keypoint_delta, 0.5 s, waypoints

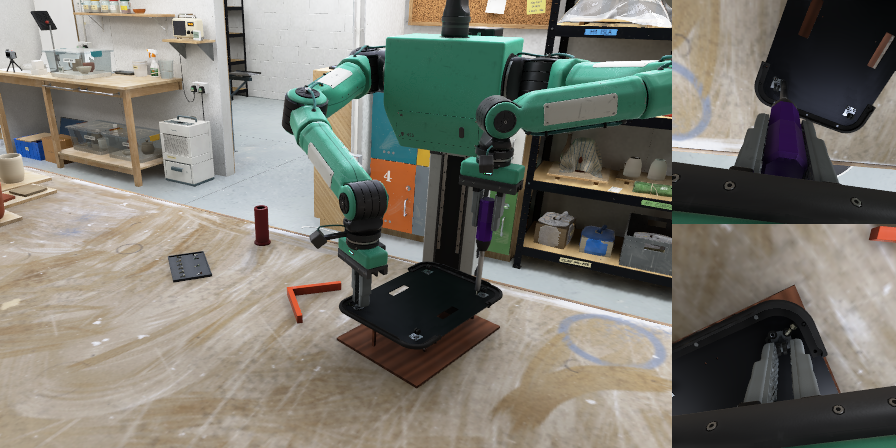R 54 551 951, 0 100 0, -49 0 87, 13. L 301 404 1000, 0 100 0, -83 0 56, 29. Base. Camera 650, 0 38 92, 100 -1 0

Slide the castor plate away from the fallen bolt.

R499500501500500503504500495 L499501500510500494493500505 B500500500
